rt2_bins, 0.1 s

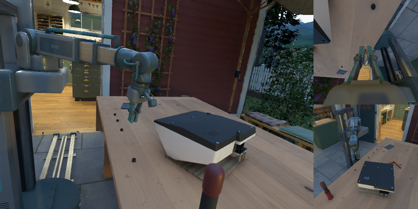R 431 -400 908, -7 23 -97, -94 -34 -1, 6. Base. Camera 263 -1073 1163, 35 90 -26, 94 -34 10

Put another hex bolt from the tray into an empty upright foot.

0 128 116 119 130 127 125 255 128 128 128
